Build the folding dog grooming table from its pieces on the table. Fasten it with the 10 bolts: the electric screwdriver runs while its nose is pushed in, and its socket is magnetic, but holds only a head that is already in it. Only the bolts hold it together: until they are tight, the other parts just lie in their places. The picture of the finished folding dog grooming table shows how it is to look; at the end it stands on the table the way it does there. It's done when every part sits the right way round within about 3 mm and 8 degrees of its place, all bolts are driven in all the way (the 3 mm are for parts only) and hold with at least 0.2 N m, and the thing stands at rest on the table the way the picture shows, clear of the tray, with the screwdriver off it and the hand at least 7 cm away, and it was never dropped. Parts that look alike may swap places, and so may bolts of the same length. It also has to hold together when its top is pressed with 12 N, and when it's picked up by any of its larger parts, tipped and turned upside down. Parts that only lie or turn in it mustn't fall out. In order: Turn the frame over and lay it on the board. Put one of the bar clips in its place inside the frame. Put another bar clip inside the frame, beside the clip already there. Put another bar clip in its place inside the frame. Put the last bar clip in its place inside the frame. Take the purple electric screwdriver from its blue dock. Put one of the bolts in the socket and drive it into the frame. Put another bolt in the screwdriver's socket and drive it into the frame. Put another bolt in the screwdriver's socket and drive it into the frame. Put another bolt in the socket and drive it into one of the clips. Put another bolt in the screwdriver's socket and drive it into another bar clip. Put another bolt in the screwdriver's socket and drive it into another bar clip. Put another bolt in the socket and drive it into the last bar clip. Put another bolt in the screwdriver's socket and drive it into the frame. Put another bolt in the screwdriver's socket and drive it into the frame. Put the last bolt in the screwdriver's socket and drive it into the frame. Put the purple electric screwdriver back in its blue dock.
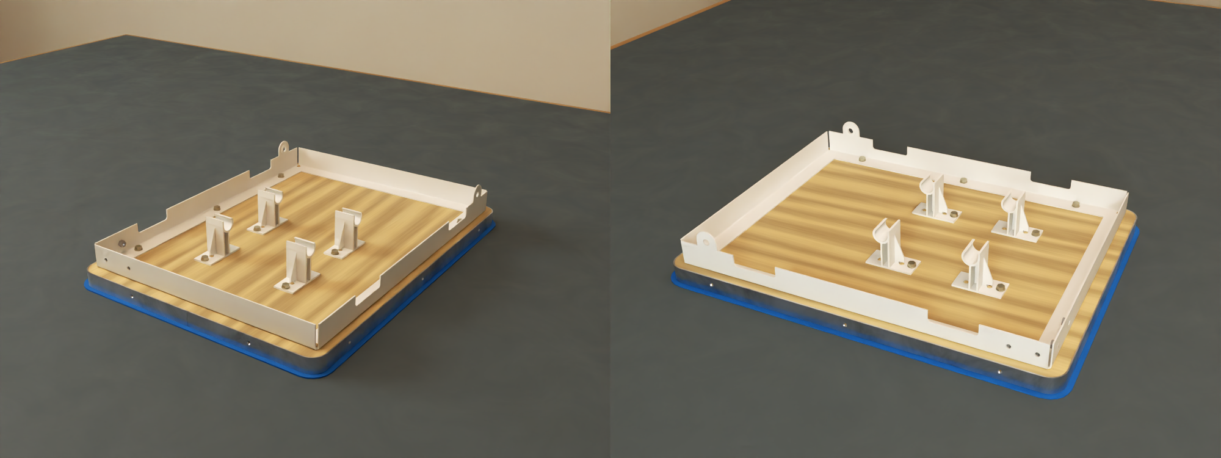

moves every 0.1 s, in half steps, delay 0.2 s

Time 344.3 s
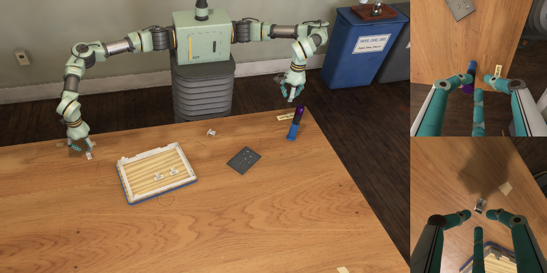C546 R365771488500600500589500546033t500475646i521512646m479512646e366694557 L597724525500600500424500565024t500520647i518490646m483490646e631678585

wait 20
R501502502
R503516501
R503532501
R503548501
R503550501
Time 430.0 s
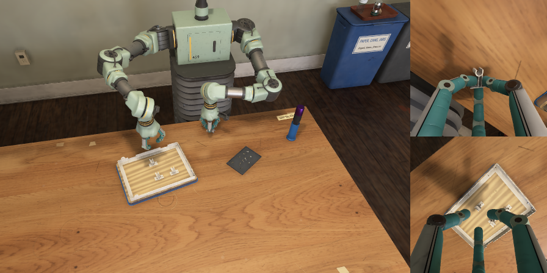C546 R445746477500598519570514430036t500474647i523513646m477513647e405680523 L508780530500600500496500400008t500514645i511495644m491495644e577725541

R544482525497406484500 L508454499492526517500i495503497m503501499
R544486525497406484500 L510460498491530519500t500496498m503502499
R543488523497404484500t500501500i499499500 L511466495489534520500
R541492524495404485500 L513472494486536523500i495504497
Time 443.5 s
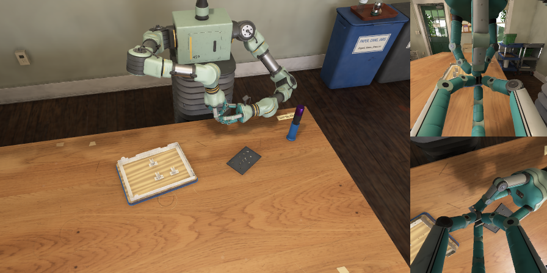C546 R516744516519598506581487443012t500486645i511507645m487507646e436674516 L521751519405500470474450583012t500515645i512493645m489493644e612760597

R456500489501512502500i494496497 L597476521512500468500t500502501i503499502m496498502
R436506478503526503500t499509496 L605458515519500448500t500502501
R418518462506550504500t499509496 L612444507526500430500
R406528450508574503500 L618440505529500422500i502499501m499499501
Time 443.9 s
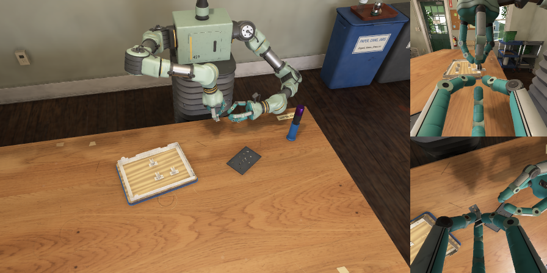C546 R513744515519598505580487442011t500487645i511507645m487507646e433674517 L534751522405507470471449581014t500516646i513492645m487492645e621754603

R398534442509590505500t499509495 L619438502531498416500
R395532441509594505500t499509495 L618438501531496416500t500501500m499500500
R395530441509596505500t499509495i493495496 L616438501528494415500
R396532443508596503500m512491492 L615440504528494415500
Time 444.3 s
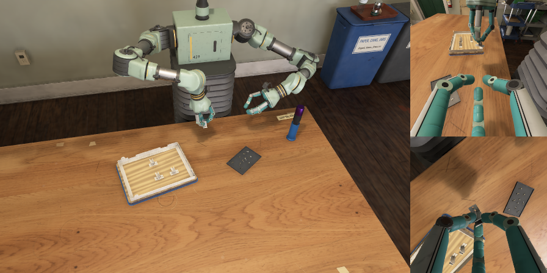C546 R498748507518598502553492416011t500486646i511507645m487507646e419677518 L555742524418551475450454573018t500517646i515491647m485491647e635725600

R396532443507596501500t499509496e434522524 L614440507528494415500
R397532445506596499500t499509496 L612440506528494415500
R398530442506596499500t499509496m512491493 L600444504525496423500
R403534442505594498500t499510495i494496496 L583452505521496434500
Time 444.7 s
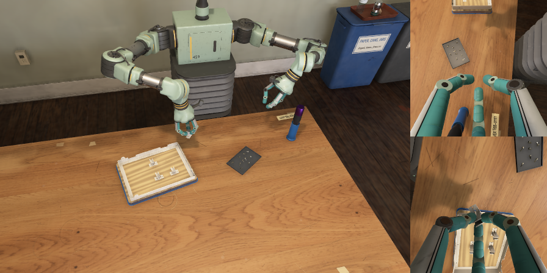C546 R481754496516599498498498400011t500486645i511507645m487507645e406682522 L577734525454587485428473564020t500518646i516491647m485491647e636704592

R412542449505582498500t499510495 L560466502516498452500
R428552460503568497500t499510495 L540478502510500467500
R450558476502544499500t499510495 L520490500505500482500
R473558488500524500500t499510495i494497497
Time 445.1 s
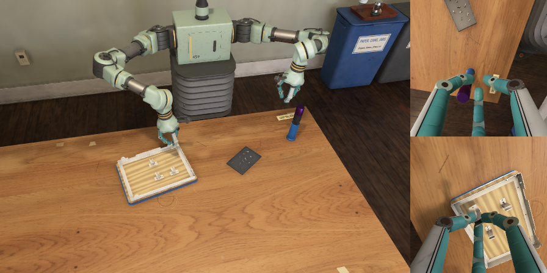C546 R464761486515599493445502416011t500486646i511506644m487507645e397687527 L594726526492600497419495559020t500518646i516491647m485491647e633687586

R490552498t499510495
R498544501t499510495 L499498503
R502530504t499510495
R502518504t499510495
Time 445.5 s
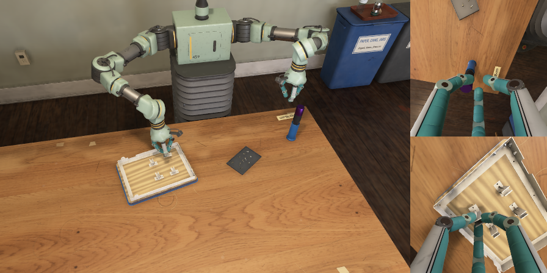C546 R457771482513599491429503429011t500486646i511507644m487507645e395693527 L597725526500600500419500558020t500518646i516491647m485491647e632684585

Rt499510495
Rt499510495
Rt499510495i495496497
Rt499510495
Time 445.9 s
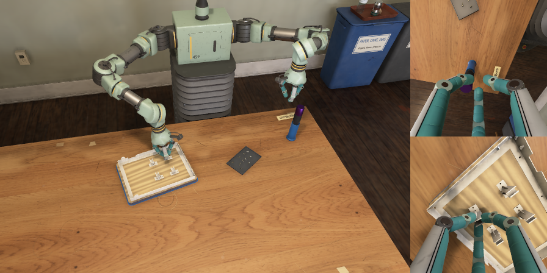C546 R458776482513599491430503429011t500486646i511507644m487507646e395696527 L597725526500600500419500559020t500518646i516491647m485491647e632684585

R498498501t499510495
Rt499510495
Rt499510495m512491492
Rt499510495i495497498
Rt499510495
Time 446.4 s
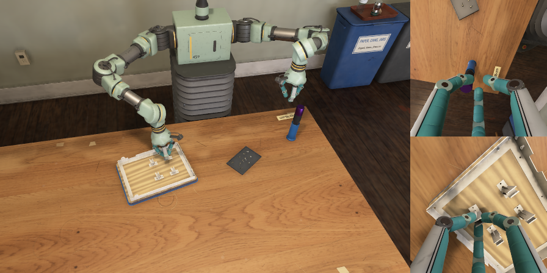C546 R458776482513599491430503429011t500486646i511506644m487507645e395696527 L597725526500600500419500559020t500518646i516491647m485491647e632684584

Rt499510495
Rt499510495
Rt499510495
Rt499510495
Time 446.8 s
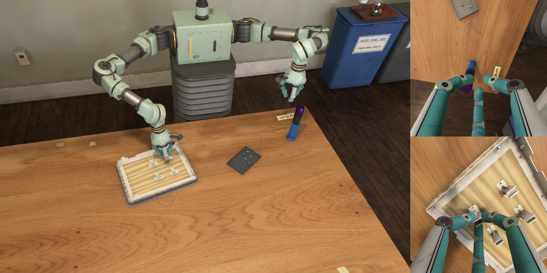C546 R458776482513599491430503429011t500486646i512506645m488507645e395696527 L597725526500600500419500559020t500518646i516491647m485491647e632684584

Rt499510495
Rt499510495
Rt499510495
Rt499510495
Rt499510495
Rt499510495
Rt499510495
Rt499510495
Rt499510495m512490493
Rt499510495
Rt499511495
Rt499510494
Rt499510494
Rt499510495m512490492
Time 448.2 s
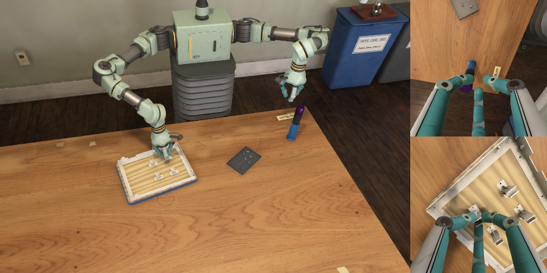C546 R458776482513599491430503429011t500487646i511507645m487507646e395696527 L597725526500600500419500559020t500518646i516491647m485491647e632684584

Rt499510495
Rt499510495
Rt499510495
Rt499510495
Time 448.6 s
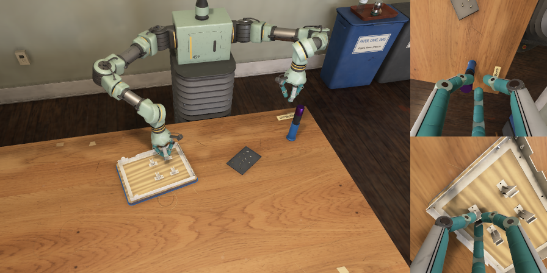C546 R458776482513599491430503429011t500486645i511507645m488507645e395696527 L597725526500600500419500559020t500518646i516491647m485491647e632684584

Rt499510495
Rt499510495
Rt499510495
Rt499510495
Rt499510495
Rt499510495
Rt499510495
Rt499510495
Rt499510495
Rt499510495
Rt499510495
Rt499510495
Rt499510495
Rt499510495
Rt499510495
Rt499510495
Rt499510495
Rt499510495
Rt499510495
Rt499510495
Rt499510495
Rt499510495
Rt499510495
Rt499510495
Rt499510495
Rt499510495
Rt499510495
Rt499510495
Rt499510495m512489492
Rt499510495
Rt499510495
Rt499510496m511490493
Rt499510496
Rt499510495m512490492
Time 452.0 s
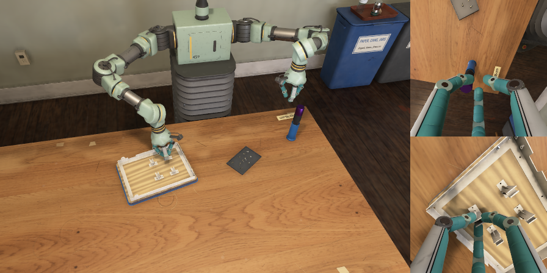C546 R458776482513599491430503429011t500486645i511506645m487507645e395696527 L597725526500600500419500559020t500518646i516491647m485491647e632684584

Rt499510494
Rt499510495
Rt499510495m511490493
Rt499510495
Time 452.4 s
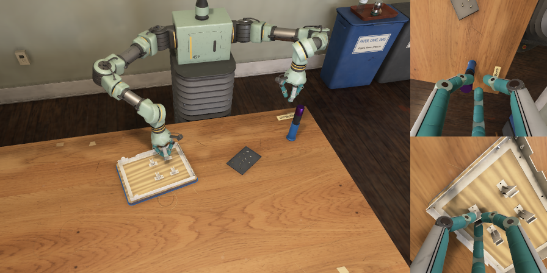C546 R458776482513599491430503429011t500486645i511506645m487507645e395696527 L597725526500600500419500559020t500518646i516491647m485491647e632684584

Rt499510495
Rt499510495m512490492
Rt499510495
Rt499510495i496497498
Rt499510495
Rt499510495
Rt499510495
Rt499510495
Rt499510495
Rt499510495
Rt499510495
Rt499510495
Rt499510495
Rt499510495m511490493
Rt499510495
Rt499510495
Rt499510495
R501498502500498500500t499510495
R500500504501494502500t499510495
R502504504500486504500t499510495
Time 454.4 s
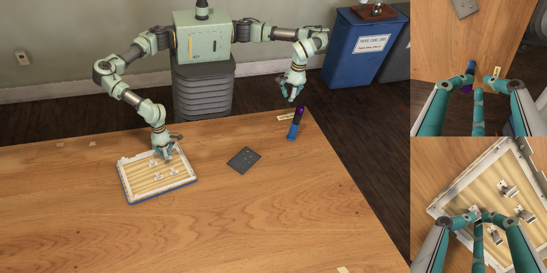C546 R458776482513599491430503429011t500486646i511506645m487507645e395696527 L597725526500600500419500559020t500518646i516491647m485491647e632684584

R502508504501478506500t499510495
R501510502498478505500t499510495
R499510503499486503500t499510495
R498506501t499510495
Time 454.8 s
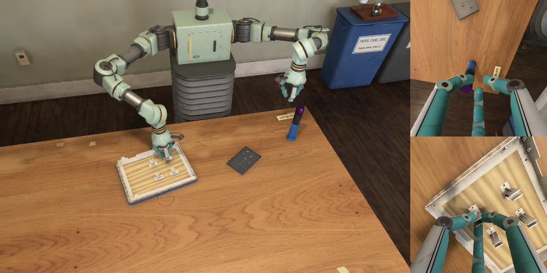C546 R458777482512599492436501423011t500486646i511506645m487507645e396696526 L597725526500600500419500559020t500518646i516491647m485491647e632684584

R499504503t499510495
Rt499510495
Rt499510495
Rt500508496i491495494m511495494
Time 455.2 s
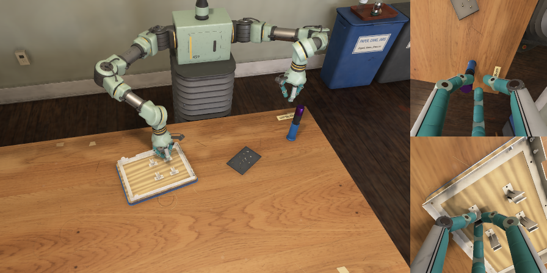C546 R458778482511599492440501420011t500486645i511506645m487507645e397696526 L597725526500600500419500559020t500518646i516491647m485491647e632684584

Rt500508497i491495495
Rm510494494
Ri493496497m510492494
hold
